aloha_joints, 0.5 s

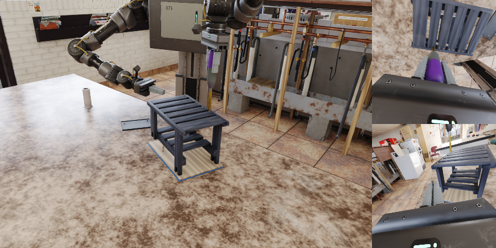R joints 50 42 -106 120 16 3 -137, 368 2 186, 17 98 -9, 98 -17 0, 2. L joints 128 33 -124 103 -70 27 -68, 531 273 369, 3 -3 -100, -71 -71 0, 33. Torso joints 783. Base. Camera 1478 518 624, -85 -30 -44, -35 94 3
[2.226, 0.572, -2.158, 1.803, -1.214, 0.467, -1.194, 0.30, 0.879, 0.733, -1.853, 2.087, 0.284, 0.044, -2.386, 0.02, 0.783, 0.000, 0.000, 0.000]

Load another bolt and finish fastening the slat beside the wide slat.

[2.262, 0.502, -2.038, 1.933, -1.222, 0.502, -0.969, 0.00, 0.878, 0.734, -1.853, 2.086, 0.285, 0.046, -2.386, 0.00, 0.783, 0.000, 0.000, 0.000]
